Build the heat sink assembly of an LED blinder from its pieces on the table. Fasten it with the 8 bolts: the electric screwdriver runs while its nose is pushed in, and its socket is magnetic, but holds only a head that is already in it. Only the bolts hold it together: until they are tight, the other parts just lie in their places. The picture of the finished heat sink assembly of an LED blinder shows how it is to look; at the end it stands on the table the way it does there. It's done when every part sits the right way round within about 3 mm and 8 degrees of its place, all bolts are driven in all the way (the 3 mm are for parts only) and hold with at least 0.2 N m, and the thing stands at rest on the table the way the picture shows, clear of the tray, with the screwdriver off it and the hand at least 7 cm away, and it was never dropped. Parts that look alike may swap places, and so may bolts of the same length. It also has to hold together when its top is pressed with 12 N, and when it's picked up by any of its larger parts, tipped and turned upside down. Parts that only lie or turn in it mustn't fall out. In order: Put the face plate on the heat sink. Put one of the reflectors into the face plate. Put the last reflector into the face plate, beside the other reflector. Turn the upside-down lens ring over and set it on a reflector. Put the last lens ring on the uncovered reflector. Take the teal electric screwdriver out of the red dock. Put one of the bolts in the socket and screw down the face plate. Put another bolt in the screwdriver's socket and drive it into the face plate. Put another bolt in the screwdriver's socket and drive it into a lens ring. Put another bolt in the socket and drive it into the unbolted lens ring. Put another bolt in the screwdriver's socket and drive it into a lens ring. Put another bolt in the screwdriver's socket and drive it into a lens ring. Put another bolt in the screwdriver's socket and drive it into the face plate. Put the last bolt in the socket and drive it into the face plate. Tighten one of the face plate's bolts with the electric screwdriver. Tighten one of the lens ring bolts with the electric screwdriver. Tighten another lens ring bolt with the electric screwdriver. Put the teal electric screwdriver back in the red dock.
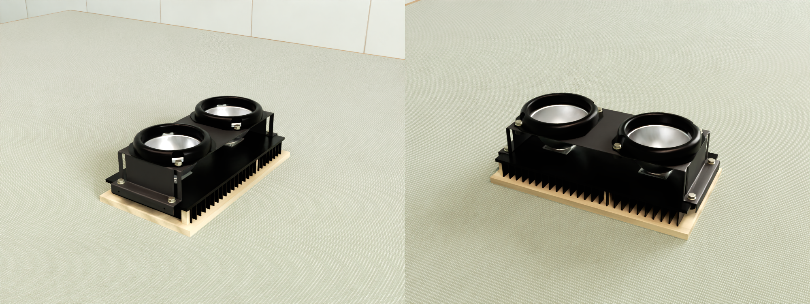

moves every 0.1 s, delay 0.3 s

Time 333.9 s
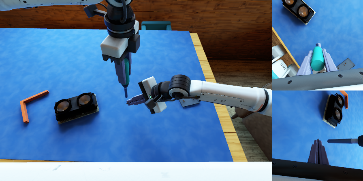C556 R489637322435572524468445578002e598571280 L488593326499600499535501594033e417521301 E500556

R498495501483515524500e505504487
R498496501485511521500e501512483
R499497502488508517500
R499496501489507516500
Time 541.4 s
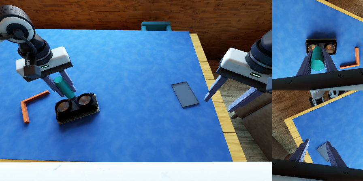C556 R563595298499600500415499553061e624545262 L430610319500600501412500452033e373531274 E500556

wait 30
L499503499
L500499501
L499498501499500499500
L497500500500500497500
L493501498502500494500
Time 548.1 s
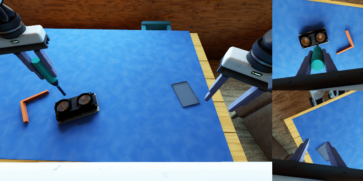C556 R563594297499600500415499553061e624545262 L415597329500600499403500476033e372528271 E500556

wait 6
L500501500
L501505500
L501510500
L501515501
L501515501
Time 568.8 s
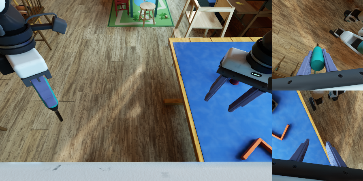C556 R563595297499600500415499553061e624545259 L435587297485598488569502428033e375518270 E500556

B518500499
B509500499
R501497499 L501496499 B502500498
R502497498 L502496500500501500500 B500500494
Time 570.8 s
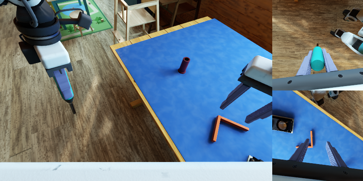C556 R573594289499600501422499563061e630541251 L445587304483598490560502420033e383517279 E500556

R503500497500501500500 L504499501 B512499417
R503500498 L504499501501501500500 B512499416
R501500499 B512499417
B513499418
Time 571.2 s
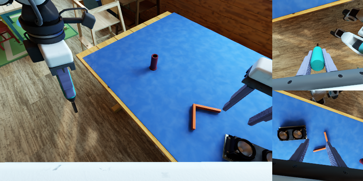C556 R574595287499600501423499564061e631540248 L447587305483598490558502419033e384517280 E500556

B512499419
R499500501 L499499500 B512499420
R499500501 L498499498500499500500 B511499422
R498500502 L497499498 B511499425
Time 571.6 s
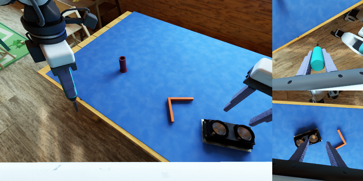C556 R575595287499600501423499564061e632539243 L448587305483598491558502418033e387516285 E500556

R497500503500499500500 L496499498500499500500 B511499429
R496500504500498500500 L495499497500499500500 B510500433
R496500504500498500500 L495499497500498500500 B509500437
R495500504500498500500 L495498496500498500500 B508500441
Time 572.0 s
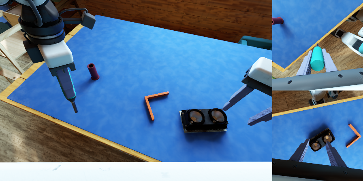C556 R574595288499600501423498564061e631540248 L447587305483598490558502419033e384517281 E500556

R496500504500498500500 L495498496500498500500e496497495 B508499446
R495500505500498500500 L494499496500498500500 B507499452
R494500506500498500500 L493499496500498500500 B507500458
R493500506500498500500 L492500495500498500500 B506500463
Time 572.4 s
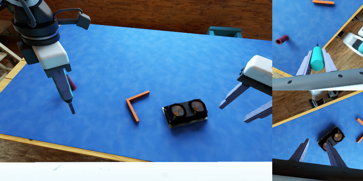C556 R572595290499600501421498562061e630541250 L444587303484598490560502420033e383517280 E500556

R492500506500497500500 L491500495500497500500 B504500469
R493500506500497500500 L492499494500497500500 B503500476
R492499506500497500500 L492498493500497500500 B503500483
R491500507500497500500 L491499494500497500500 B502500489
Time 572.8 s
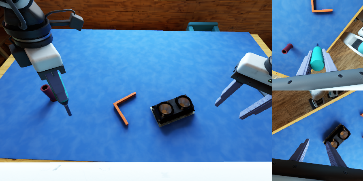C556 R569595292498600501419498559061e629543253 L441587302484598489563502422033e381517278 E500556

R492500508500497499500 L491499494500497500500
R492500506 L492499494500497500500
R493500504500498500500 L494499495
R496500503 L496499497499499501500
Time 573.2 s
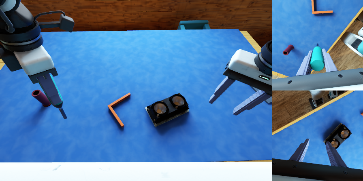C556 R566595295498600500417499555061e627545258 L437587299485598489567502426033e378518276 E500556

R499502502 L498501499
hold
hold
hold
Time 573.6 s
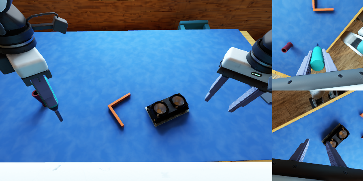C556 R563595297499600500415499553061e624546262 L435587297484598488569502427033e376518274 E500556

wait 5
L498499502500499500500
L493498504501496500500
L486497509502492499500
L478496515504488499500
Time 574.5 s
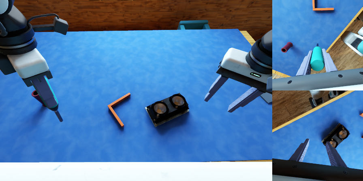C556 R563595297499600500415499553061e624546262 L435587298484598488569502427033e376519274 E500556

L470497520505483499500
L464498523505480499500
L461499525505479498500
L460499526505478498500
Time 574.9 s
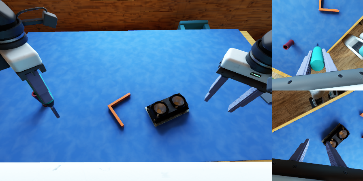C556 R563595297499600500415499553061e624546262 L429587302487599489577503436033e372520270 E500556

L460499526505478498500
L461499526505479498500
L462499526504479498500
L462499527504480497500e499499497
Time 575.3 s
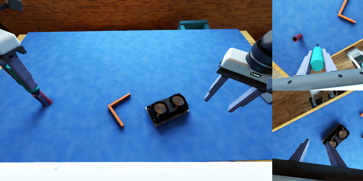C556 R563595297499600500415499553061e624546262 L411586315494600493595504468033e366525260 E500556

L464501525503485498500
L469505521502492499500
L476508516501497500500
L484506511
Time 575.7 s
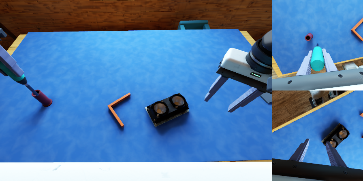C556 R563595297499600500415499553061e624546262 L396586326499600497600501495033e365525258 E500556

L492503507
hold
hold
L500499500
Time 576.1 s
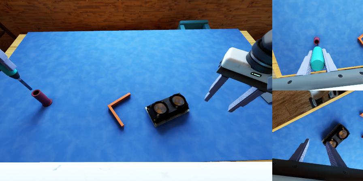C556 R563595297499600500415499553061e624546262 L384589333501600498600499503033e366526260 E500556

hold
hold
hold
hold
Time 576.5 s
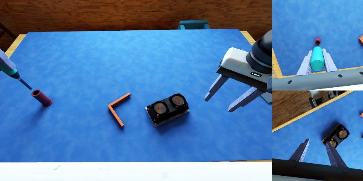C556 R563595297499600500415499553061e624546262 L384590334500600499600500503033e366526260 E500556

L500503500
L501509501
L501517501
L500524501
L500527501
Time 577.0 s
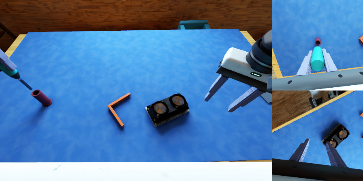C556 R563595297499600500415499553061e624546262 L384591334500600498600500503033e366526260 E500556

L500527501
L501527500
L501528500
L500526500
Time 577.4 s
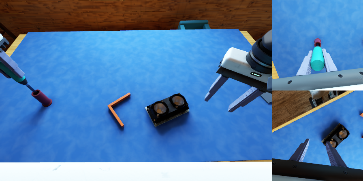C556 R563595297499600500415499553061e624546262 L384602335500600498600500503033e366529261 E500556

L499523499e501503503
L500517499
L501510500
L501506499
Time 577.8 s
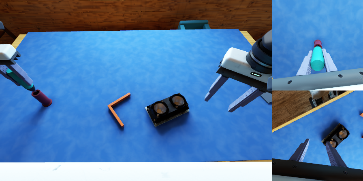C556 R563595297499600500415499553061e624546262 L384616335500600498600500503033e366533262 E500556

L500505500
L500503500
hold
L499500501
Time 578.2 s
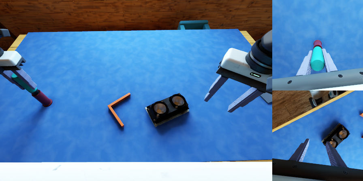C556 R563595297499600500415499553061e624546262 L384620335500600498600500503033e367533263 E500556

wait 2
L499501501501499501533
hold
L499500502500500500500
hold
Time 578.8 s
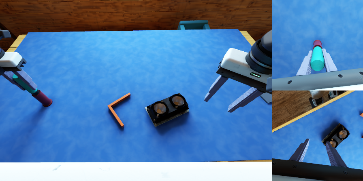C556 R563595297499600500415499553061e624546262 L384620334501600498600499503033e367534263 E500556

hold
L500500499
hold
L500496500
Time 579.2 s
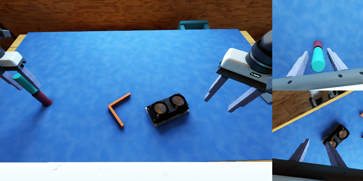C556 R563595297499600500415499553061e624546262 L384621335501600498600499504066e367534263 E500556

L500491500
L500481500
L500473500
L500466500
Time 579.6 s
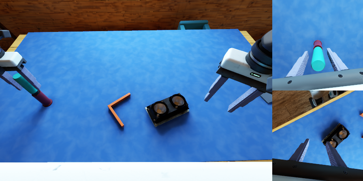C556 R563595297499600500415499553061e624546262 L384620335500600498600500504066e367534263 E500556

L500462500
L500462499
L500465499
L500474499
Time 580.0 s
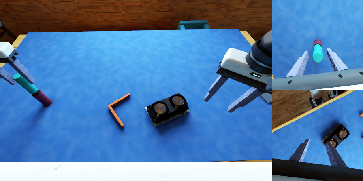C556 R563595297499600500415499553061e624546262 L384609335501600499600500503066e366531261 E500556

L501484500
L500492500
hold
L500500500
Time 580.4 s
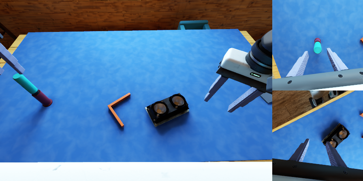C556 R563595297499600500415499553061e624546262 L384594334501600499600499503066e366528260 E500556

hold
hold
hold
hold
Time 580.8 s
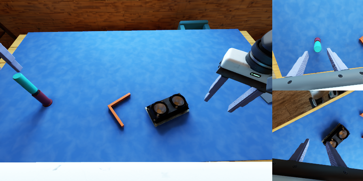C556 R563595297499600500415499553061e624546262 L384592334501600498600499503066e366527261 E500556

hold
hold
hold
hold
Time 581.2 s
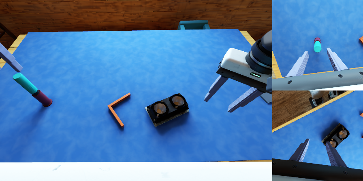C556 R563595297499600500415499553061e624546262 L384592334501600498600499503066e366527261 E500556

hold
hold
hold
hold
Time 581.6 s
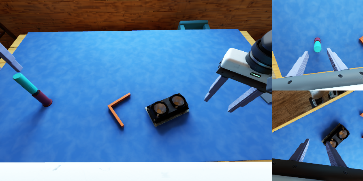C556 R563595297499600500415499553061e624546262 L384592334501600498600499503066e366527261 E500556

done
